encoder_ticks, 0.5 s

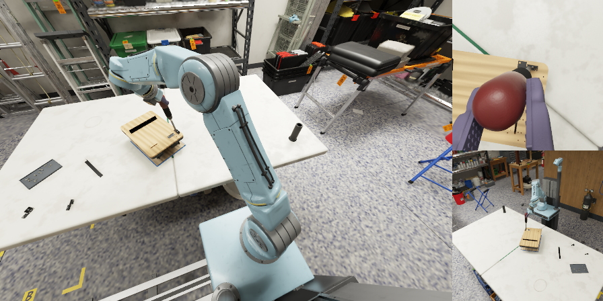R joints -17 34 21 75 -72 85 -114, 632 214 297, 39 -37 -84, -66 -75 3, 34. Torso joints 453. Base. Camera 12 159 674, 58 -21 -78, -34 -94 0
1850,2439,2291,2903,1234,3019,750,34,453,0,0,2048

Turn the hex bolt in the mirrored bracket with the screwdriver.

1848,2461,2289,2859,1246,3060,697,25,453,0,0,2048
